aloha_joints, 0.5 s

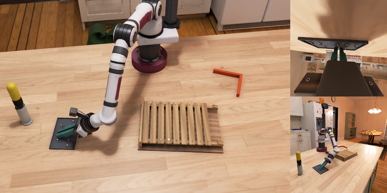R joints 25 71 71 -92 67 -64, 390 -399 17, -21 -79 -57, 97 -26 0, 6. Camera 1131 -171 995, -67 9 -74, 13 99 0
[0.438, 1.240, 1.244, -1.605, 1.176, -1.121, 0.08]

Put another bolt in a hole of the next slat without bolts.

[0.428, 1.133, 1.312, -1.539, 1.169, -1.184, 0.05]
